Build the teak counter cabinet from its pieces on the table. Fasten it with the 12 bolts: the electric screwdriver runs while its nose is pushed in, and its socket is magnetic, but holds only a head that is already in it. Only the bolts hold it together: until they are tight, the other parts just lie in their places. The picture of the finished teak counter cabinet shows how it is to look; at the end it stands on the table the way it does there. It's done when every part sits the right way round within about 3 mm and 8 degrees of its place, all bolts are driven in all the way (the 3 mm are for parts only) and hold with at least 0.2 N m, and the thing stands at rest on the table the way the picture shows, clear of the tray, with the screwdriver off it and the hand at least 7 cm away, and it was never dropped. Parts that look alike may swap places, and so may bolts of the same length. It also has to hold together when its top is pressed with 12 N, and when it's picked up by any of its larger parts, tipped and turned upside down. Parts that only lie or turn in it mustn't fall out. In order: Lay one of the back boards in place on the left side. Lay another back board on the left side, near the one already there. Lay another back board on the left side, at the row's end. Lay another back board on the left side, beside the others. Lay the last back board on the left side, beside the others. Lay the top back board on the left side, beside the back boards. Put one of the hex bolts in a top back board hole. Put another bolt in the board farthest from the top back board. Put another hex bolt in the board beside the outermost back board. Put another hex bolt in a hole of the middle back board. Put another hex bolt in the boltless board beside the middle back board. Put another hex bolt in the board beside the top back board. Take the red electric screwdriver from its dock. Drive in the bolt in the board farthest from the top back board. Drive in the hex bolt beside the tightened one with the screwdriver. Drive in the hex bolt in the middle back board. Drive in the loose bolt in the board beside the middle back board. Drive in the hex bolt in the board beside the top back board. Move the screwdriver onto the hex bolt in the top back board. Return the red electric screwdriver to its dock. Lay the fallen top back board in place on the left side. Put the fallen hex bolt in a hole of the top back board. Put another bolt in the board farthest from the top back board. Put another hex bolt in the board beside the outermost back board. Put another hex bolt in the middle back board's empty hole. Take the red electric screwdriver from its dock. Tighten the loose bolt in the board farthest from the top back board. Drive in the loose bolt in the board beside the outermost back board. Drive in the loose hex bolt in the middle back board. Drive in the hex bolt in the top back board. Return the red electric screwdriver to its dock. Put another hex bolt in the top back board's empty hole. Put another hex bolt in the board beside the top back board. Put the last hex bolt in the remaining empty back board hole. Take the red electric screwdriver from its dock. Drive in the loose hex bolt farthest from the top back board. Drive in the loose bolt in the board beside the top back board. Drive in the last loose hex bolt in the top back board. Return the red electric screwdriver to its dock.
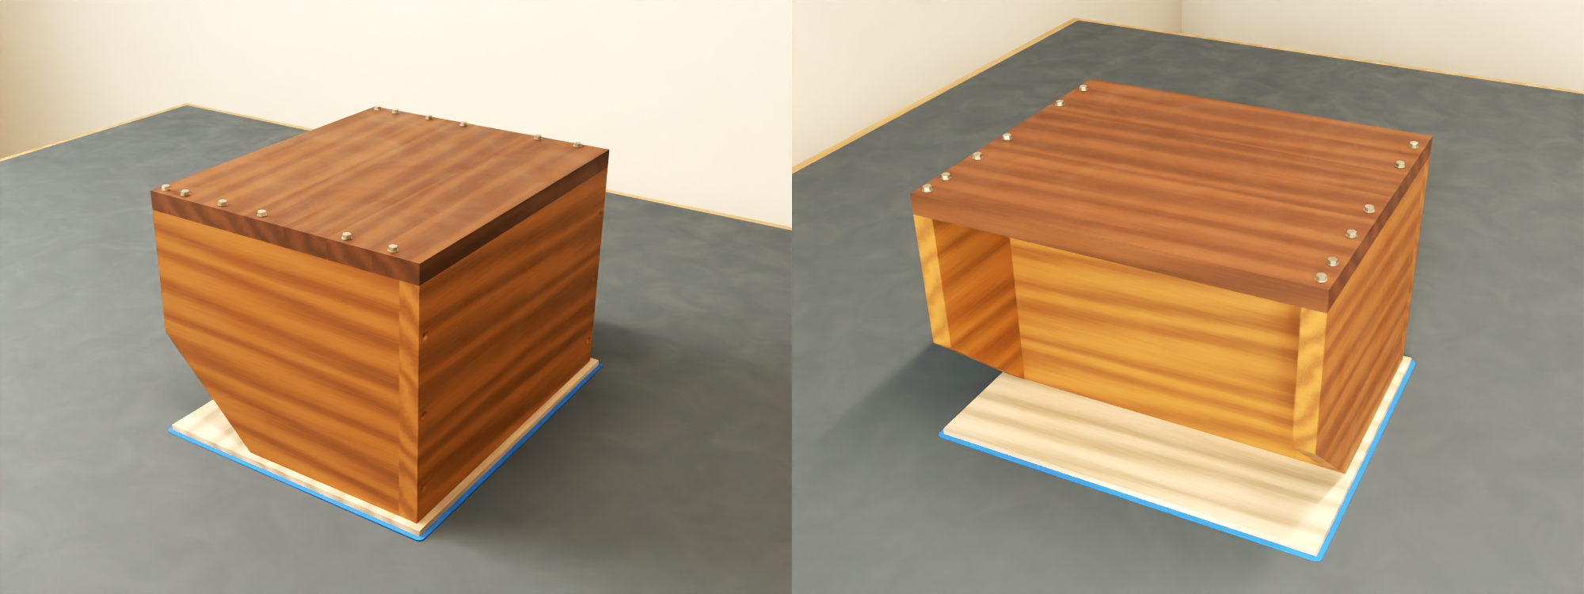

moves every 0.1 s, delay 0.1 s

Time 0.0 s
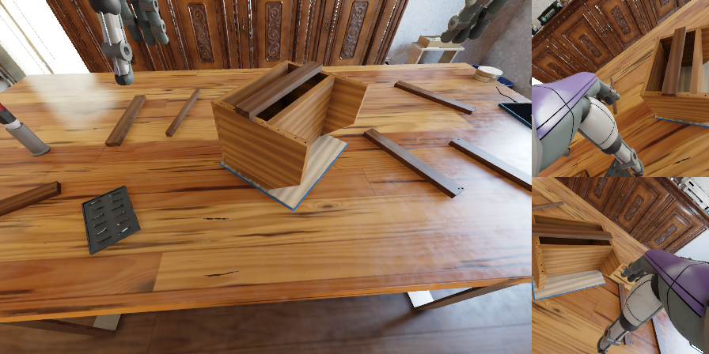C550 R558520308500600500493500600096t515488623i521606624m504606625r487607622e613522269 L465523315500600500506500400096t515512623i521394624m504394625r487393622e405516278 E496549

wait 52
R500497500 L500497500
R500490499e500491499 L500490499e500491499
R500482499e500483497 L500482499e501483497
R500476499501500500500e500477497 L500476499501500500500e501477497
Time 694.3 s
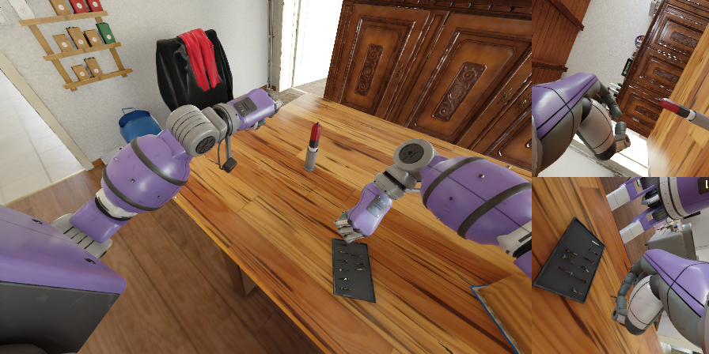C546 R548617320462586535450513414000t518539606i520553607m507544570r490541562e589560257 L503572369522562575422558475002t518466606i518441608m506457574r490460566e417586288 E528546

R498485515506507510500 L526504499509509513500
R498485514507507510500 L525504499508509513500
R499485512506506509500 L523503499506509512500
R500485511506506508500 L522502499506510512500
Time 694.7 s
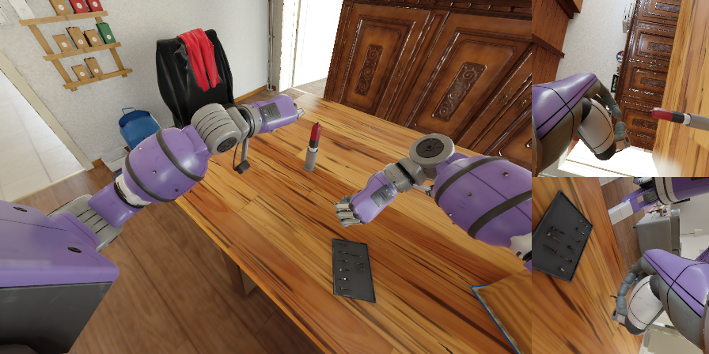C546 R547610327454576547440513421000t518539606i520553607m507544570r490541562e590561255 L514573369520556580410543493002t518466606i518441608m506457574r490460566e421582295 E528546

R501484512506506508500 L523502499506511513500
R501484512506506508500 L524502499505511513500
R502483511506507508500e507500494 L524502499504511513500
R502483509506507508500 L524501499504511513500
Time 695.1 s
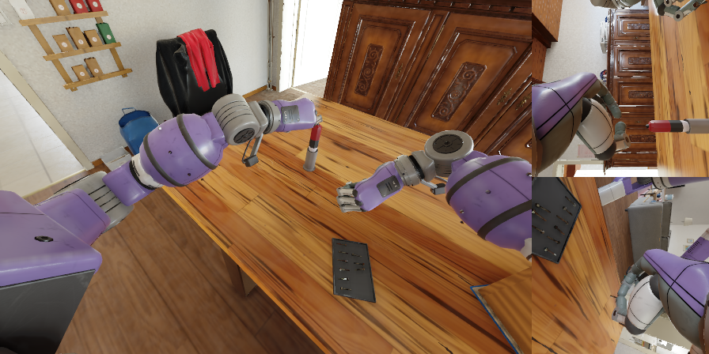C546 R547602333451566557432511428000t518539606i520553607m507544570r490541562e591562253 L524574369522553582404524510002t518466606i518441608m506457574r490460566e426576304 E528546

R503482509507507508500 L524500498504512513500
R503482509507506508500 L523500498503512513500
R504482508506506508500 L523501500502513513500
R505481507506507507500 L524501500501513512500
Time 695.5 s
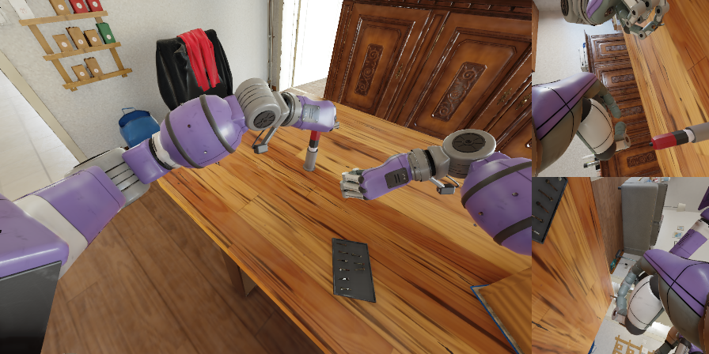C546 R548594337450554568424509436000t518539606i520553607m507544570r490541562e594562250 L535574368526553581404503528002t518466606i518441608m506457574r490460566e433568311 E528546

R506480507507508507500 L524500499501514512500
R506479506507507508500 L523499498501514512500
R507479505507507508500e507502489 L523498498501514511500
R508481503506507507500 L521498499501514511500
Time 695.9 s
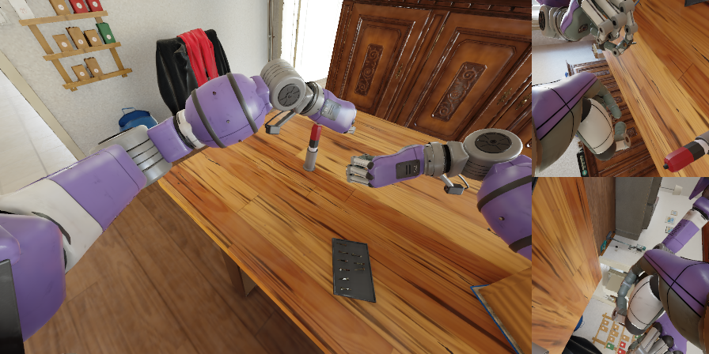C546 R551584340453541578416506446000t518539606i520553607m507544570r490541562e597564246 L546574368532557576413485548002t518466606i518441608m506457574r490460566e444561318 E528546

R507480503506507506500 L521498500501514510500
R507482502506506506500 L519499499500513509500
R507485502506505505500 L516499499500511508500
R506488501505504504500 L513499499500509506500
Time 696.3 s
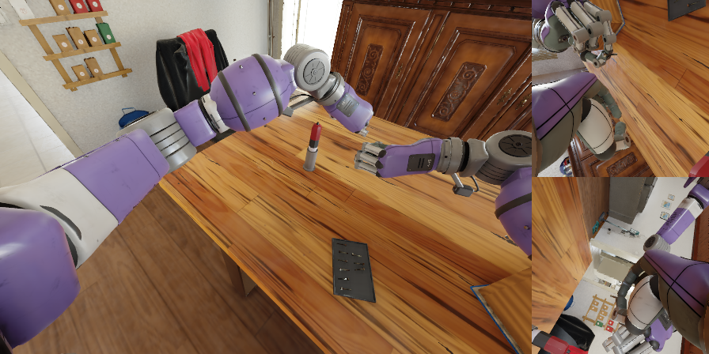C546 R554576342457530585411502455000t518539606i520553607m507544570r490541562e599565242 L555574367538561569428473564002t518466606i518441608m506457574r490460566e456555321 E528546

R504490500503503503500 L510500499500507505500
R503492500502503503500 L508499500500505504500
R502495501502502502500 L505499500500504502500
R501498500 L503499500500502501500
